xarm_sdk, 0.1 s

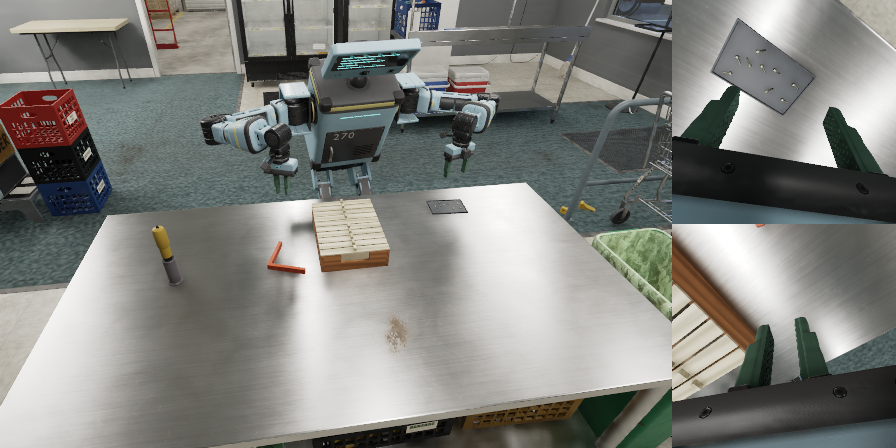R 409 -369 940, 1 -1 -100, -49 -87 1, 22. L 411 329 911, 0 0 -100, -20 98 0, 80. Base. Camera 1619 -505 1681, -77 21 -60, 27 96 0
right.set_servo_cartesian([409.1, -369.4, 939.6, 179.6, -0.7, -29.1])
right.set_gripper_position(168)
left.set_servo_cartesian([411.1, 328.5, 910.5, 180.0, 0.0, -168.4])
left.set_gripper_position(617)
base.move(0.0, 0.0, 0.0)

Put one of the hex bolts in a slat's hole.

right.set_servo_cartesian([409.3, -369.7, 939.5, 179.6, -0.7, -29.1])
left.set_servo_cartesian([414.0, 309.0, 894.5, 180.0, 0.0, -169.9])
left.set_gripper_position(769)
base.move(0.1, 0.0, 0.0)
